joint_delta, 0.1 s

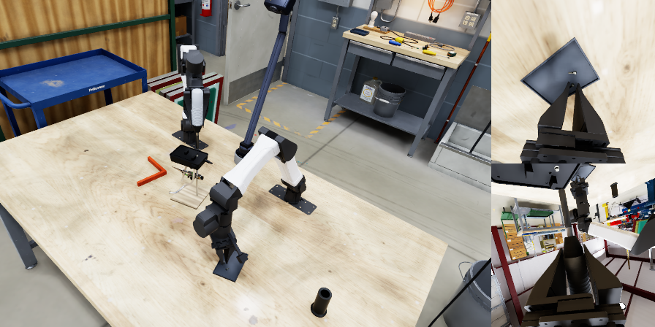R joints 51 -11 90 36 90 0, 316 11 329, 58 70 -42, -77 64 0, 36. L joints 4 32 86 61 90 -115, 488 310 22, 1 0 -100, 87 -49 1, 13. Camera 1019 725 921, -65 -46 -60, -63 77 9

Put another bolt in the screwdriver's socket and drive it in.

R500500500500500500490 L497507498499500500501
